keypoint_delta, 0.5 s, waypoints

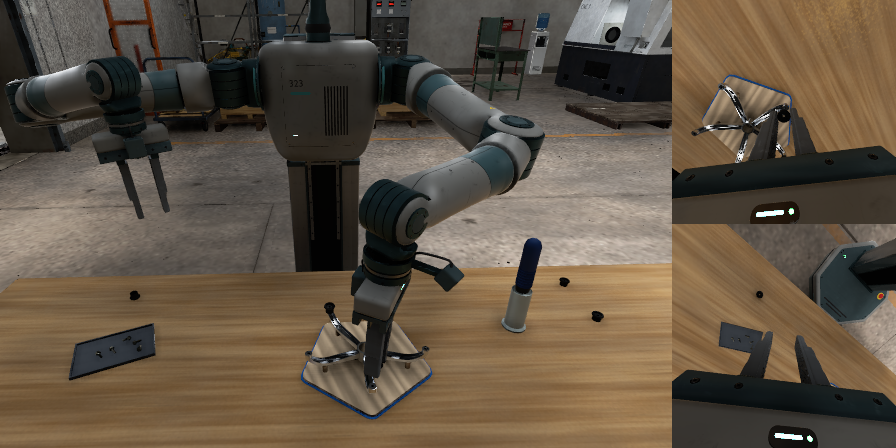R -390 349 751, 3 100 1, 86 -3 52, 40. L 55 476 450, -6 100 0, -40 -2 -92, 22. Camera 586, -1 46 89, 100 1 0

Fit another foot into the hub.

R485518513494498496494502496 L487524498518501508509499487
